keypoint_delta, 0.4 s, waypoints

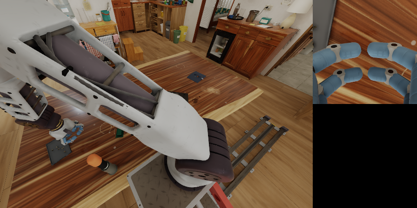R -459 562 247, -10 98 14, 45 -8 89, 7, tips 19 -12 130, 18 11 130, -18 11 130, -18 -11 130. Base. Head -34 50. Camera 1383, 0 77 64, 100 0 0

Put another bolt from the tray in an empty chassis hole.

R440519437493501495498501503t500500500i500501500m500500500r500500500 E500500
